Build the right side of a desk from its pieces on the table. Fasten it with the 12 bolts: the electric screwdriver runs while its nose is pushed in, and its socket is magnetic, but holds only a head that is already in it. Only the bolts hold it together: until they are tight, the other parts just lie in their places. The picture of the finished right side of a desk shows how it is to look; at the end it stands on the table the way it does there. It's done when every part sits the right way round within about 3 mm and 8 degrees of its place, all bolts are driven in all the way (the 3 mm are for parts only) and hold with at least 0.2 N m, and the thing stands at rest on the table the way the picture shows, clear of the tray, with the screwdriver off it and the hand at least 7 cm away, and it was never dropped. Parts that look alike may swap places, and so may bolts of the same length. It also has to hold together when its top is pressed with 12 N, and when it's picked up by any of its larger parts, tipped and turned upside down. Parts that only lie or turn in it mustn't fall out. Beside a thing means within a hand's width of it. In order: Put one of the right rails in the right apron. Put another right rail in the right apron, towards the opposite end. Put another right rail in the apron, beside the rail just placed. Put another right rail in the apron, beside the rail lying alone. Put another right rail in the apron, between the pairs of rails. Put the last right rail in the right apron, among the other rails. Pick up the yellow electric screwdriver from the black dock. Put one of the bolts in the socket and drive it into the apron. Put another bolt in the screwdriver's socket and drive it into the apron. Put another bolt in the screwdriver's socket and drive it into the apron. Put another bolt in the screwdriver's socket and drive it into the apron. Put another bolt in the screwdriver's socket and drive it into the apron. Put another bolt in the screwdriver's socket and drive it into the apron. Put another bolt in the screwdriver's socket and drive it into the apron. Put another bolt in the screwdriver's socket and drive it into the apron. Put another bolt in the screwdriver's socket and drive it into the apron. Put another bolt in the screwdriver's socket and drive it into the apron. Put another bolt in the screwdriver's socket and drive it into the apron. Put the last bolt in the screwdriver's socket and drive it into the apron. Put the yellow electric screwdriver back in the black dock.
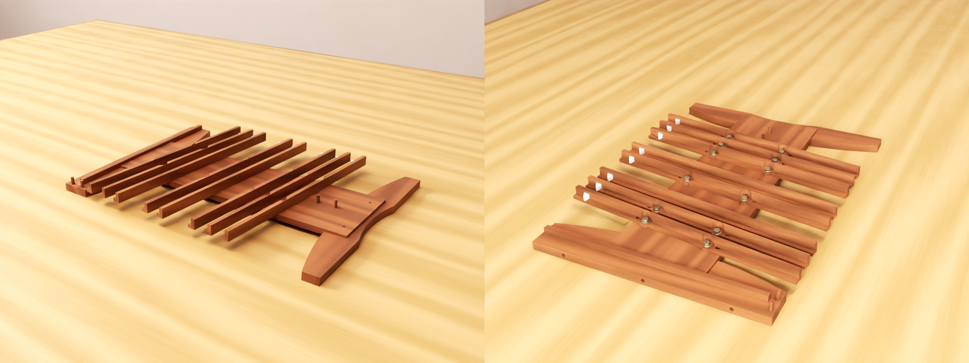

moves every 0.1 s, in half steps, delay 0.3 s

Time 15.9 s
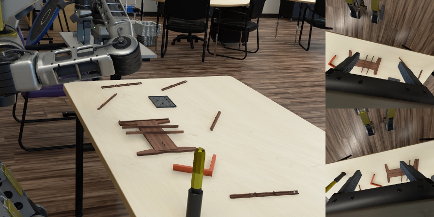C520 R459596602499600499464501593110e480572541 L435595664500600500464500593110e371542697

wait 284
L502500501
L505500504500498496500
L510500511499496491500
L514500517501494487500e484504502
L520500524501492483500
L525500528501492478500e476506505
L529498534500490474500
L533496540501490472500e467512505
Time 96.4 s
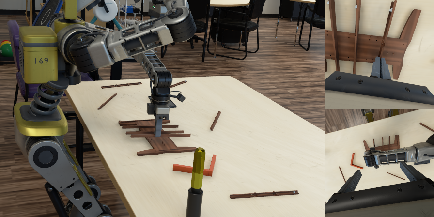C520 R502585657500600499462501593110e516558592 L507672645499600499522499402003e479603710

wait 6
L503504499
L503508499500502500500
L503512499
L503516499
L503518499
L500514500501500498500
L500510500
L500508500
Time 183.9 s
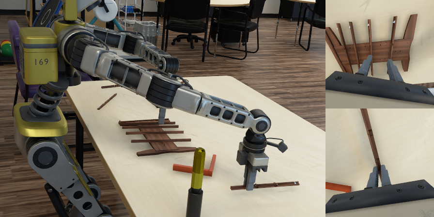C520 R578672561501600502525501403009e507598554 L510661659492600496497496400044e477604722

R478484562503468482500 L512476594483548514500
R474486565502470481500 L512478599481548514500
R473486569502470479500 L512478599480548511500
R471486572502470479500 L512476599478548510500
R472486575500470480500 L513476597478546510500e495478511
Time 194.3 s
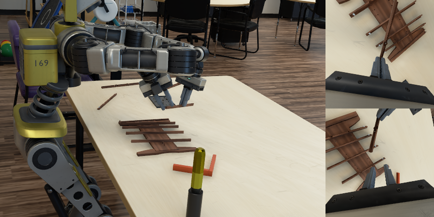C520 R516645648545588518589455498024e518582573 L531657688478597492421487559003e478597723

R515524395494520530500 L446532403501554483500
R518526397492520529500 L446532412502546486500
R516530402490520528500 L458540436502532490500
R514526412492518525500 L475540461501520494500
R509520432492514518500 L490534483
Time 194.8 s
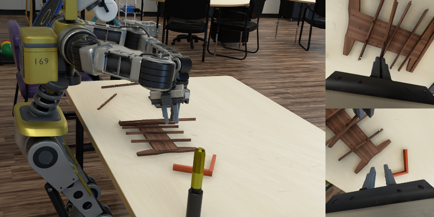C520 R520650620519598509597483482024e500584545 L521663661495600499463499593003e479598718

R506514457494508513500 L499524493
R503508477 L501512498500500500500
R501502492497502501500 L500504500
hold
hold
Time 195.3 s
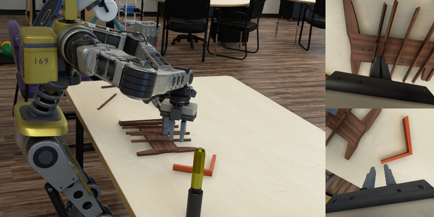C520 R523656600499600501595501469024e490587536 L514672651500600500479500598003e479603712

hold
hold
hold
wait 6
L500502500
L500506500
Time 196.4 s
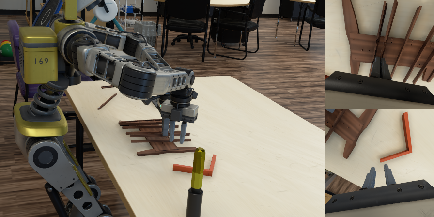C520 R523656599499600500595501469024e490587536 L514673651501600500479500598003e479603712

L500510500
L498512499
L498514499
L498512499
L500510500
hold
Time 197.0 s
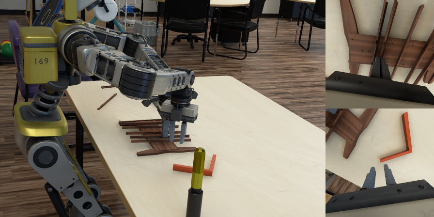C520 R523656599499600500595501469024e490587536 L514675651501600500479500598003e479604712

L499504502
hold
hold
hold
L499504502500500500500
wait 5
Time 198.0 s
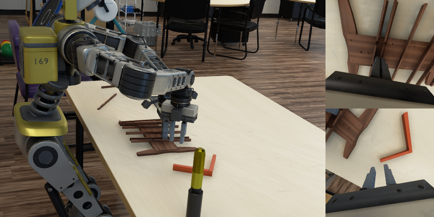C520 R523656599499600500595501469024e490587536 L514676651501600500479500598003e479605712

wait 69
L499502502
hold
hold
L499500502500500500514
L500500500500500500506
hold
hold
hold
L500498500
L500494500
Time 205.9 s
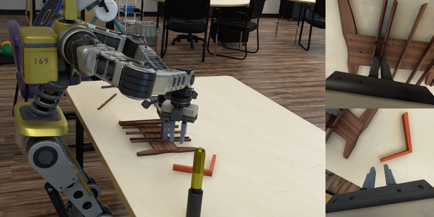C520 R523656599499600500595501469024e490587536 L514677651501600500479500598007e479605712

L500488500
L500478500
L499464502
L496458509500496500540
L488458523500492500540
L477466544500488500540e491488553
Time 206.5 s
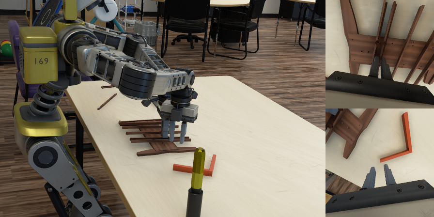C520 R523656599499600500595501469024e490587536 L514674651501600500479501598007e479603712

L464478563500482500519
L456490577499478502500
L453496584501476503500
L450498587502474501500
L449496589500474500500
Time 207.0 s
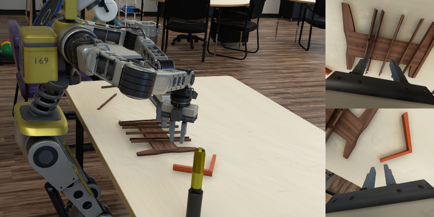C520 R523656599499600500595501469024e490587536 L509664660501600500470501595059e477599724

L448496591499474502500
L450496592501474503500
L451496590501476503500
L451496590502476501500
L450496592500474500500
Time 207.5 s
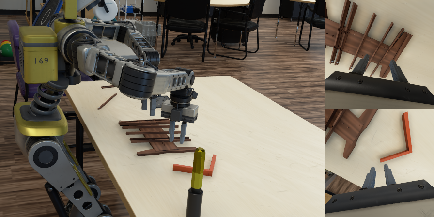C520 R523656599499600500595501469024e490587536 L496663683501600500448501586059e464597748

L451496590499474502500
L450496587501474503500
L450496585501476503500
L451496588502476501500
L451496590500474500500
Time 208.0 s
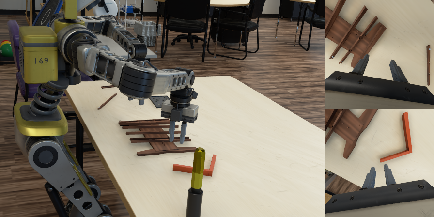C520 R523656599499600500595501469024e490587536 L483662705501600500431501573059e441595767

L449494589500474500500
L447492588501476503500
L447494588501476503500
L449496589500474500500
L450498587500474500500
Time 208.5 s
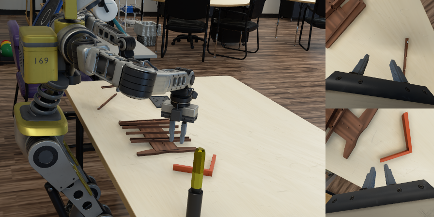C520 R523656599499600500595501469024e490587536 L468660731501600500415501552059e412592775

L451496583502476501500
L460502572502480501500
L473510554502486501500
L483516534500490500500e481506494
L493518517
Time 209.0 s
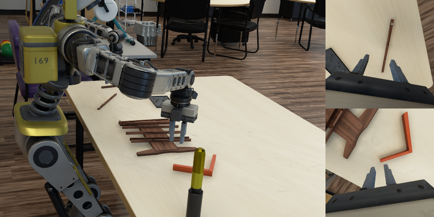C520 R523656599499600500595501469024e490587536 L454659754500600500405500531059e386589773

L500512504
L502506501
hold
hold
hold
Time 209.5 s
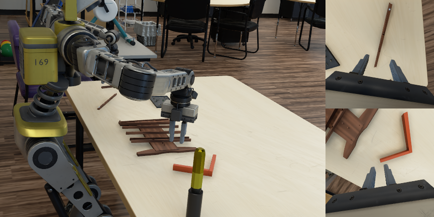C520 R523656599499600500595501469024e490588536 L450662763500600500403500524059e380589771

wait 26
L500500500500500500464
L500504504
L502512510
L507526518
L510538528
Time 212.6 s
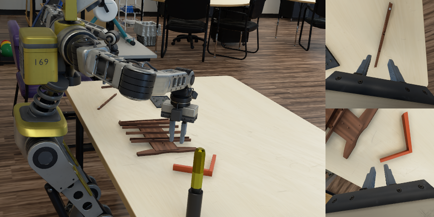C520 R523656599499600500595501469024e490588536 L450663763500600500403500524033e381589771

L511546535
L511550535
L508546527500502500500
L506540518
L504528511500500500500
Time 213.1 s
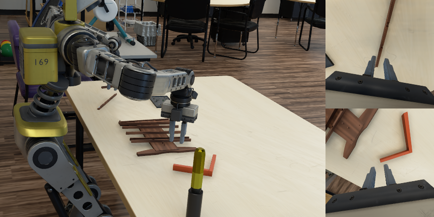C520 R523656599499600500595501469024e490588536 L452670769500600500403500524023e384590772

L500518504
L499510502
L500504500500500500476
L500502500e506494502
L500502500
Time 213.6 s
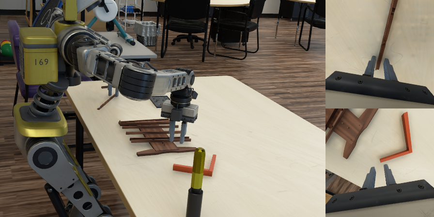C520 R523656599499600500595501469024e490588536 L453680773499600500403500524023e389593773

hold
L502504501
hold
hold
hold
hold
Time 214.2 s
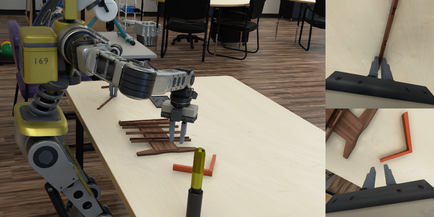C520 R523656599499600500595501469024e490587536 L453680773499600500403499524009e390592774

hold
hold
hold
hold
hold
hold
hold
hold
hold
hold
hold
hold
hold
hold
hold
hold
hold
hold
hold
L500504500
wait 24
R500500500500500500520
R499500508502496501500 L500498500
R496500520504490500500 L502490501
R488496543510478498500 L503474499500498500500
R481494566515468496500 L502458494498496499500
R475492583518458494500 L505452483493486501500
